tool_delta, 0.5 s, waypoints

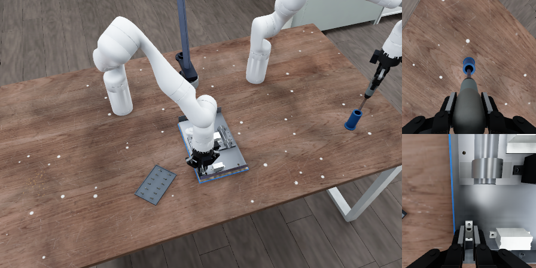R 19 1052 676, 0 100 0, 95 0 31, 9. L 669 836 920, 0 100 0, -52 0 -86, 34. Camera 1096, 1 78 62, 100 -1 0

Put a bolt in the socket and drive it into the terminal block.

R501500502500500500515 L500500499500500500466
